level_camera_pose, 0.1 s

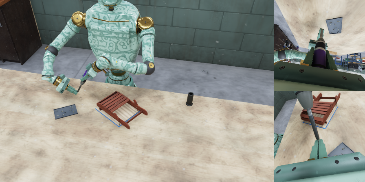R -418 1109 1299, 79 60 -11, -14 0 -99, 2. L -345 977 1291, -74 67 10, -14 -1 -99, 32. Base. Camera 1214, 0 65 76, 100 0 0
R396777575579560489486500401002 L414744573426567510486499401032 B500500500

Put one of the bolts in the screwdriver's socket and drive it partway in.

R396777575580560489486500401000 L414744573426567510486499401000
